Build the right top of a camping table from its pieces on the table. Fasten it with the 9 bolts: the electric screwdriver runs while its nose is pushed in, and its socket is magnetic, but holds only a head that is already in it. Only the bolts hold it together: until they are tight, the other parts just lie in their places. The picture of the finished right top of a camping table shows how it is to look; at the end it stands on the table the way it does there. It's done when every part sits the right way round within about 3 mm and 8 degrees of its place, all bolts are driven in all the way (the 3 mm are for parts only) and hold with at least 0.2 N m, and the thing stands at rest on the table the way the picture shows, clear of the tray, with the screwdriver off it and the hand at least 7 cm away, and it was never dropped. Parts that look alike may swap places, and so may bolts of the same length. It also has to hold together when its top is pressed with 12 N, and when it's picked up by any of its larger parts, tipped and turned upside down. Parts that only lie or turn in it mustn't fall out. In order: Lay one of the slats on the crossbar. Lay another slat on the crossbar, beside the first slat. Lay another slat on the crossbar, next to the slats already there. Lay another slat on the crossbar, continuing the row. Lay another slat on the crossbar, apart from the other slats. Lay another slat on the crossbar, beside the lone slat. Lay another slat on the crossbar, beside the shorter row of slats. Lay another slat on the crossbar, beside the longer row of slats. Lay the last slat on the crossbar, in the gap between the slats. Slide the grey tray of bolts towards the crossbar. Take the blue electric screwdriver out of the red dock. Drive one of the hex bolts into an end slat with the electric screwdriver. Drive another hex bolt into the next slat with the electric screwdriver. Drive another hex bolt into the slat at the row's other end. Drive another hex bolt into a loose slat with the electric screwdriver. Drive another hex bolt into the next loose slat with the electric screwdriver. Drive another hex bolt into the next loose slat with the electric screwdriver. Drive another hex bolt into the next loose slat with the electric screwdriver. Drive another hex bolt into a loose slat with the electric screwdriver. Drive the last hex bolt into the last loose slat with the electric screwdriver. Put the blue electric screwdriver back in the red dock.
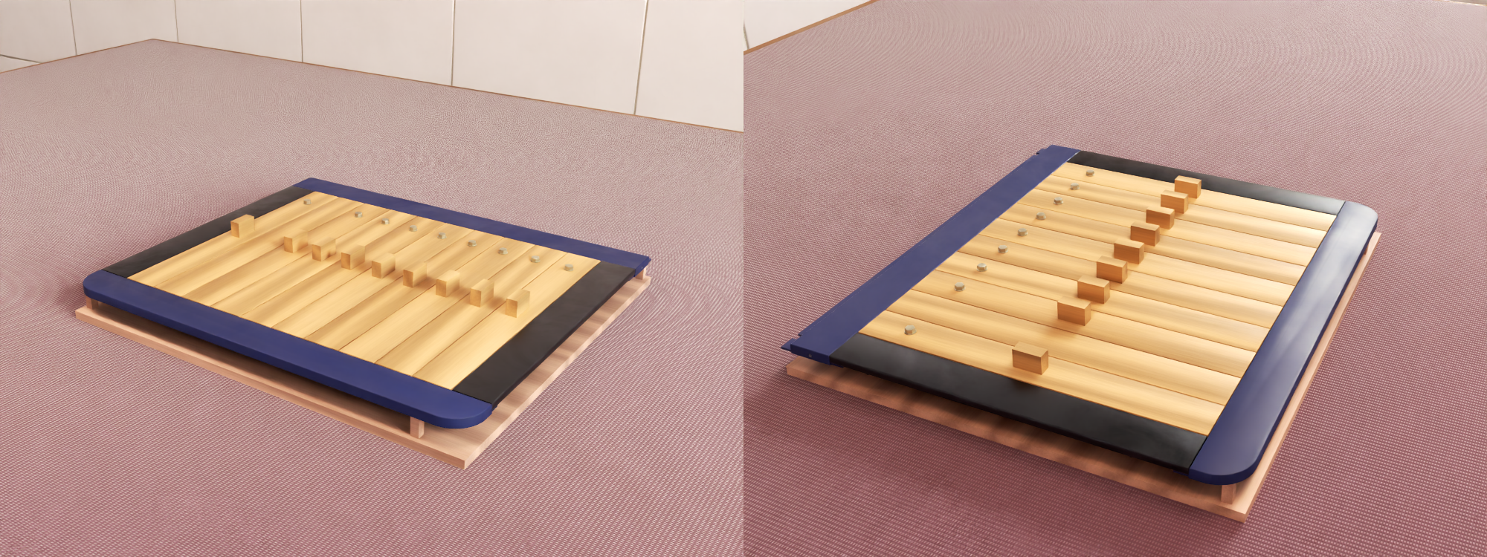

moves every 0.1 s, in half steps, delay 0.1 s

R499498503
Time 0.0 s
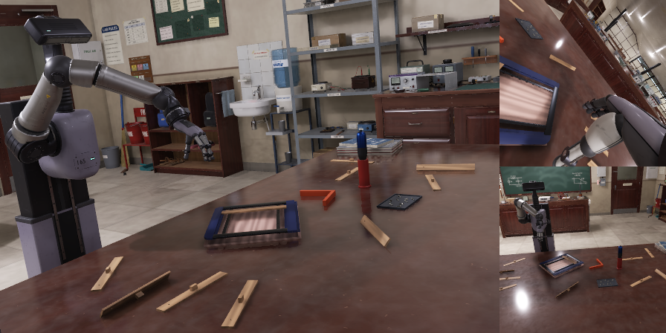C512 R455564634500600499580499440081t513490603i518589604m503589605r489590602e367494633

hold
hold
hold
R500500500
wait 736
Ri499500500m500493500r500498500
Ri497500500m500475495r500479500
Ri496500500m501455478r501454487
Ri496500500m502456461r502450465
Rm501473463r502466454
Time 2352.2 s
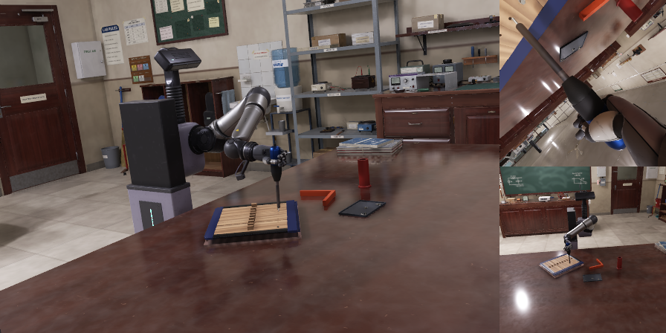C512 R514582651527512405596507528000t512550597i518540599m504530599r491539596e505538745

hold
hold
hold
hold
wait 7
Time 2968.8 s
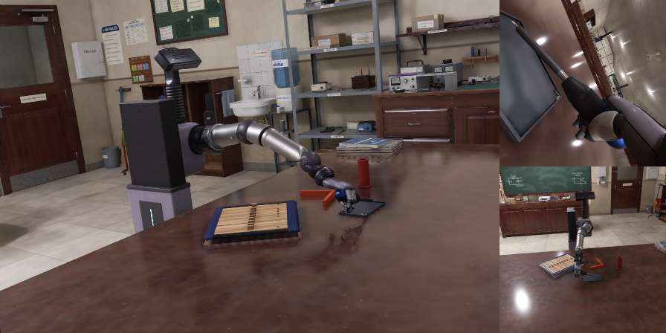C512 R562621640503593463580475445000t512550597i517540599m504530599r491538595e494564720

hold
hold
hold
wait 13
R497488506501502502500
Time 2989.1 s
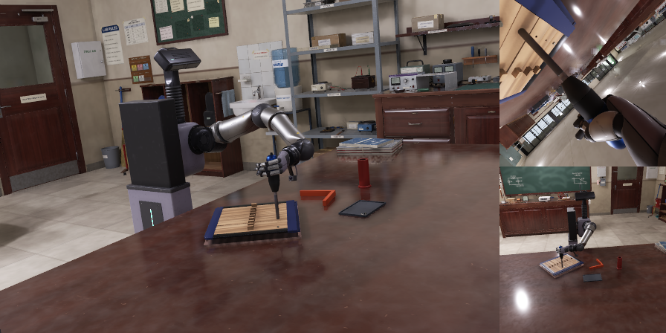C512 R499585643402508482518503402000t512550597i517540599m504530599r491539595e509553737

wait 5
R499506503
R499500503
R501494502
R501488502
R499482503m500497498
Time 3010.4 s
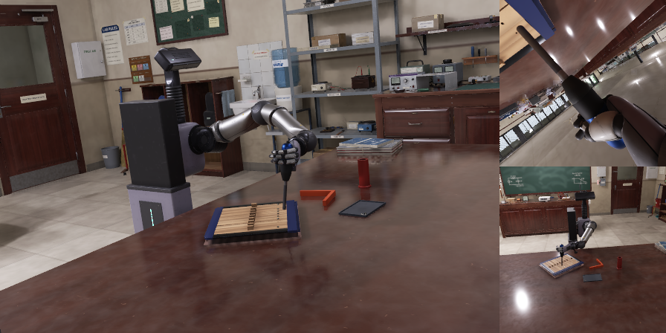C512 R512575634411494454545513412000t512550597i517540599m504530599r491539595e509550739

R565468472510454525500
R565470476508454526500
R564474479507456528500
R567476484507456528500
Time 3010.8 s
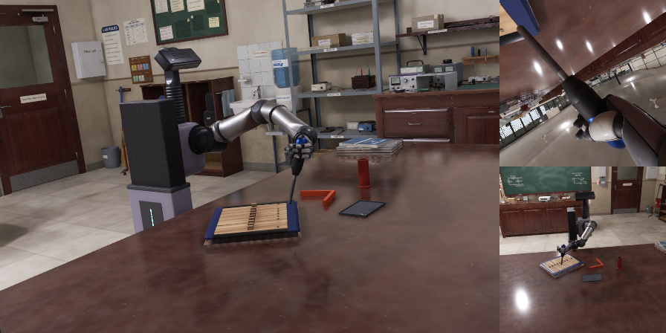C512 R523570628427485433563525426000t512550597i517540599m504530599r491539595e509549739

R569478488508458530500
R572478493508458530500
R571478498506458531500
R572480505506458531500
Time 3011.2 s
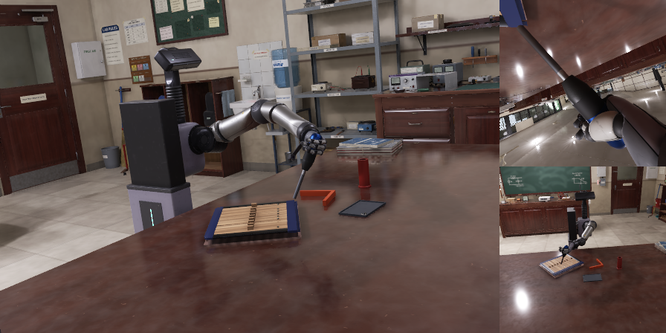C512 R534567626448478417573539444000t512550597i517540599m504530599r491539595e509549739

R572482512505458532500
R575482517505458532500
R575484521505458532500
R573486527504460530500
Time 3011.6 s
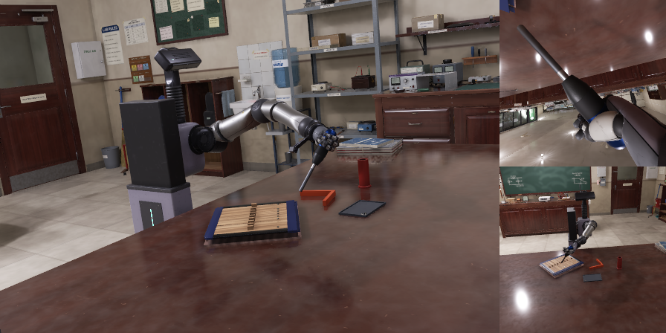C512 R547564627473473408575554462000t512550597i517540599m504530599r491539595e509549740

R568490530503462529500
R564492535503464526500e522518522
R568496542501464525500
R576500551501460525500
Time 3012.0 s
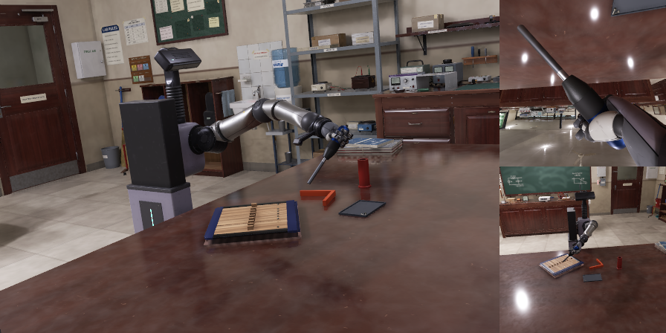C512 R559563631497472404572566479000t512550597i517540599m504530599r491539595e510549742

R584508562498456524500
R586514573498454524500
R585522578496454525500
R582528582496454525500
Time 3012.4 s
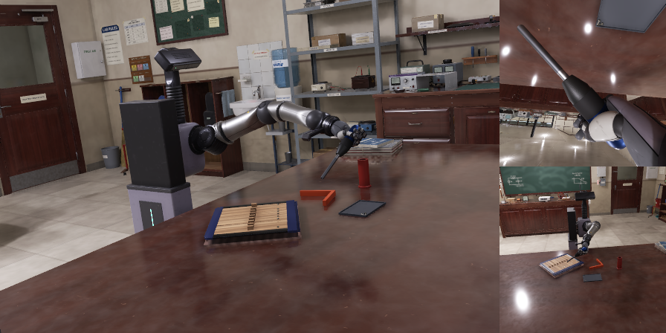C512 R573564640524473407565576494000t512550597i517540599m504530599r491539595e514551746

R575538581496454525500
R567546579496454525500
R557550578496452525500
R550554578496452525500
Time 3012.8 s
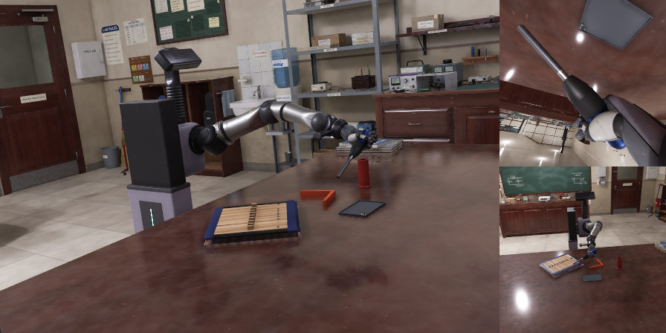C512 R586571652550475417554584507000t512550597i517540599m504530599r491539595e516552751

R540558576498454524500
R534562575499454526500
R527566575499454526500
R521568571500454528500
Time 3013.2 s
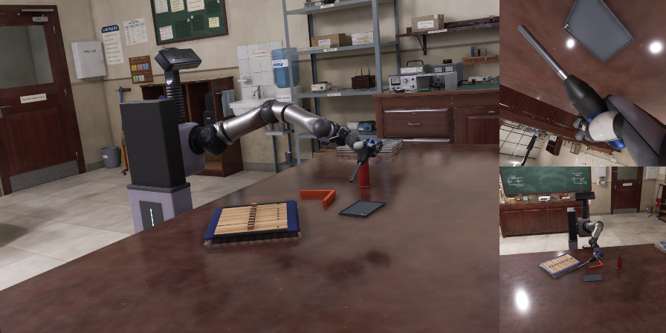C512 R594581664572482433539591518000t512550597i517540599m504530599r491539595e517552753

R510570568500454528500
R500570564503454529500
R490570563504456530500
R486570564505456529500
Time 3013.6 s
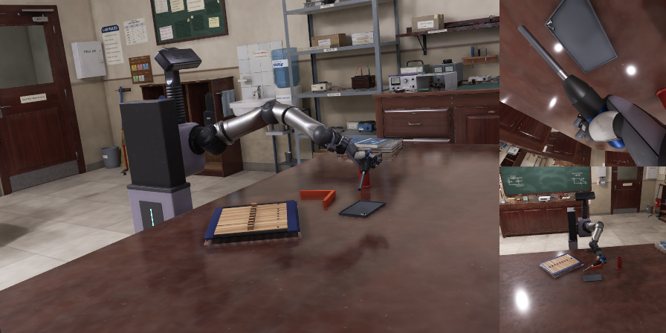C512 R596593675589495454519595525000t512550597i517540599m504530599r491539595e518553753

R484570560504458528500
R484570553505462525500
R489564537504472519500
R491556521
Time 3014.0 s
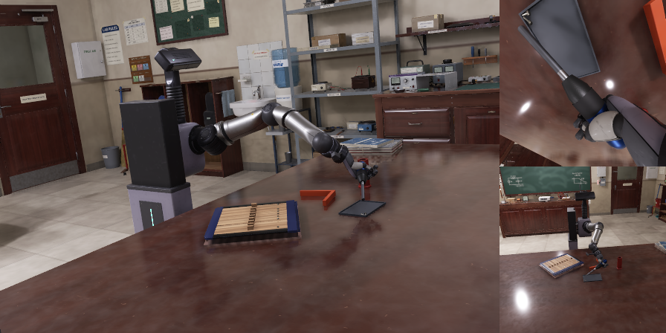C512 R594605684596509475499595530000t512550597i517540599m504530599r491539595e518554752

R493538508
hold
R497506502
R498500504499500503500
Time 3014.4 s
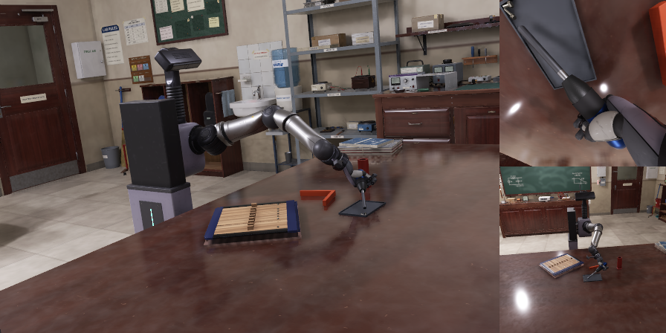C512 R594611686597512479495595530000t512550597i517540599m504530599r491539595e518557750

hold
hold
R498496501499500503500
hold
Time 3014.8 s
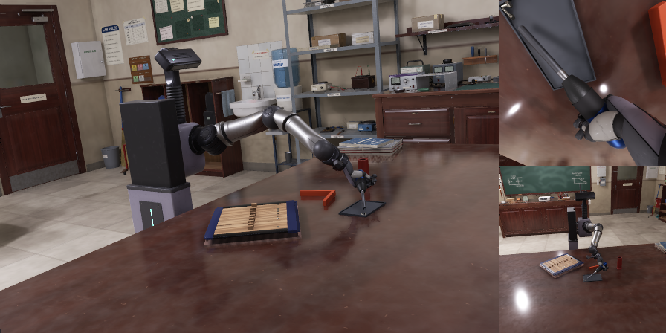C512 R594612686597513479494595530000t512550597i517540599m504530599r491539595e518557750

hold
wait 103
R496498500
R488500495498500501500
R482504489497498502500
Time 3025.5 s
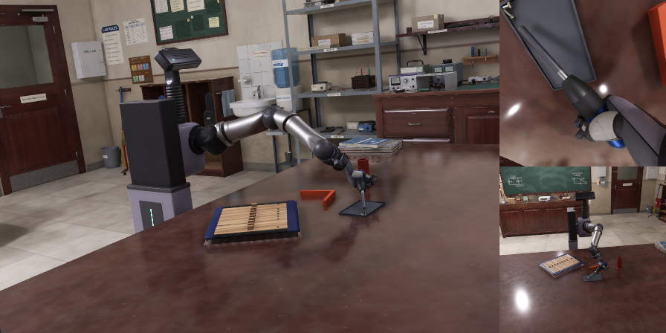C512 R593612686597513479493595530000t512550597i517540599m504530599r491539595e518557750

R480506486
R483510487
R488510491497500499500
R493510495
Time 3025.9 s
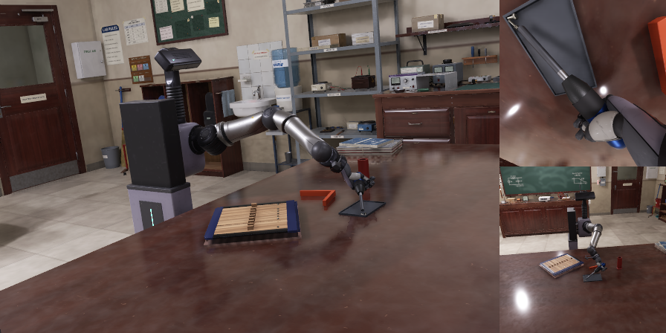C512 R591613684597513480493595529000t512550597i517540599m504530599r491539595e518558749

R496510498
R497508499
hold
hold
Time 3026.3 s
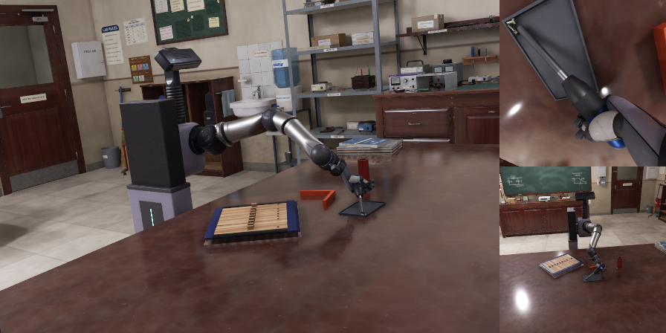C512 R590615683597512480494596528000t512550597i517540599m504530599r491539595e517559748

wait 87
R498498501
R497496499
R498496497
R501496497
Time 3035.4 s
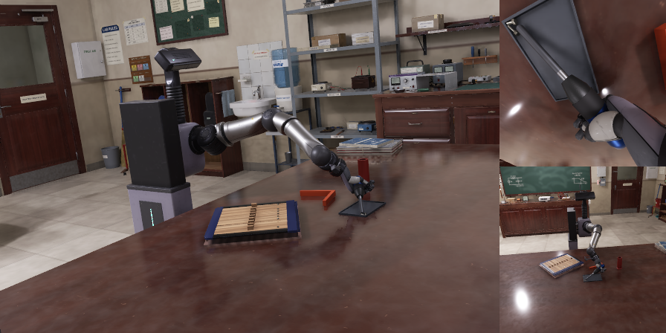C512 R590615682597513480493596528000t512550597i517540599m504530599r491539595e517559748

hold
R503498501
hold
R501498502
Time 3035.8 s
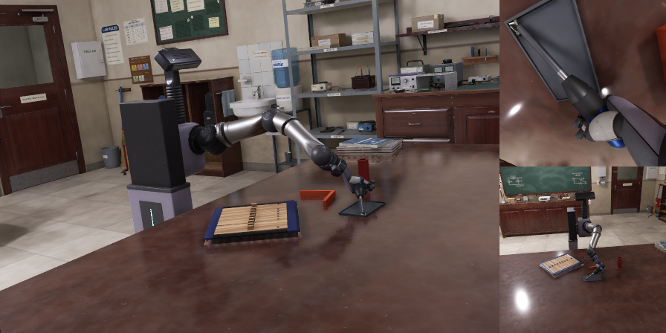C512 R591615682597513480493596528000t512550597i517540599m504530599r491539595e517559747

R501498502
hold
hold
R496496505
R495496507
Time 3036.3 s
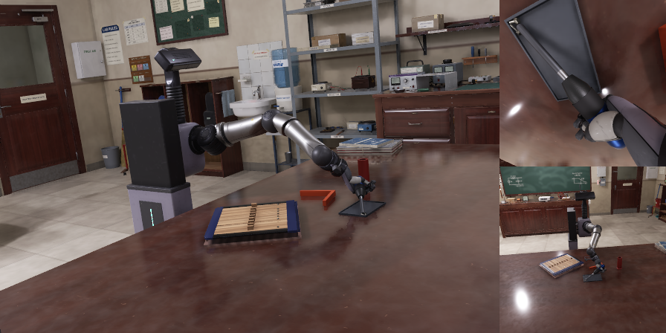C512 R591616682597513480493596528000t512550597i517540599m504530599r491539595e517560747

R496494509
R499494510
R500494512
R502496511
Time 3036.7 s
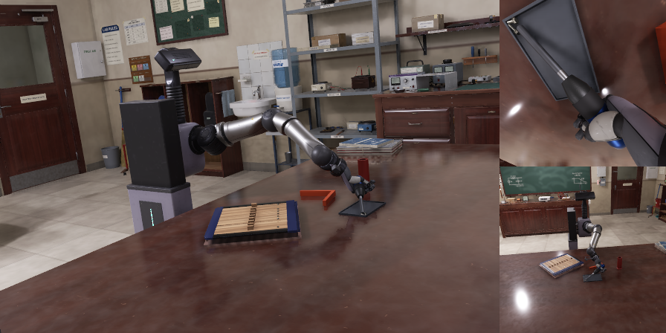C512 R591615683597513480493596528000t512550597i517540599m504530599r491539595e517559748

R501496509
hold
hold
hold
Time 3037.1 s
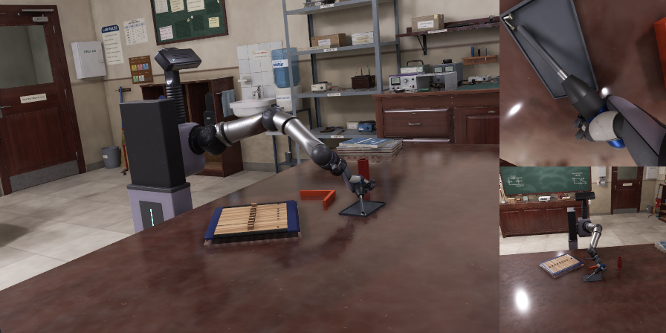C512 R591615684597513480493596528000t512550597i517540599m504530599r491539595e517558749

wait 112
R496498500
R494498497
R493498492
R495498491
R498498492
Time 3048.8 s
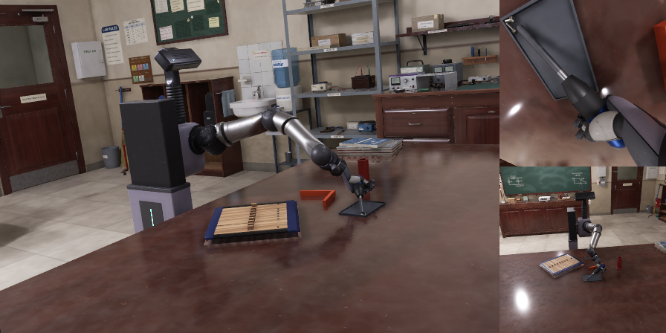C512 R591615683597513480493596528000t512550597i517540599m504530599r491539595e517559748

R500498496
R502498499
R503498501
hold
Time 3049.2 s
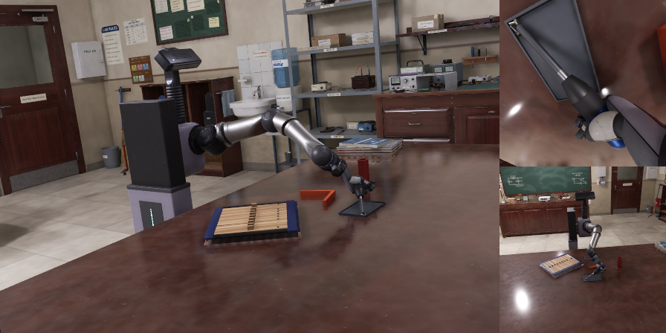C512 R591615682597513480493596528000t512550597i517540599m504530599r491539595e517559747

R503496501
R501496502
hold
hold
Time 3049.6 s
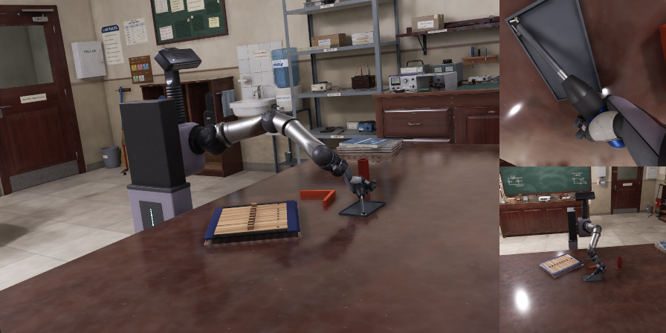C512 R592615682597513480493596528000t512550597i517540599m504530599r491539595e517560747

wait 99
R498496504
R497494506
R499492510
R504488514501502502500
R517486509500508500500
